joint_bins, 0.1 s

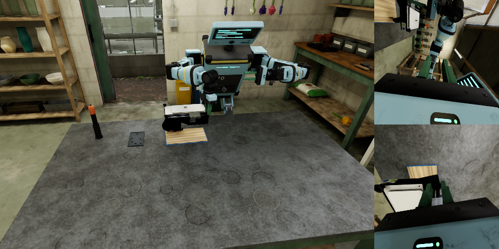R joints 127 32 -87 75 -87 97 -60, 612 -215 972, 2 -1 -100, 97 24 2, 22. L joints 113 55 -78 120 -17 25 18, 449 40 1120, 3 -100 0, 0 0 100, 27. Torso joints 367. Base. Camera 1706 -428 1593, -84 7 -54, 8 100 0

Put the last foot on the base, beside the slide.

128 128 128 128 128 128 128 85 128 128 128 128 128 128 128 62 128 128 128 128
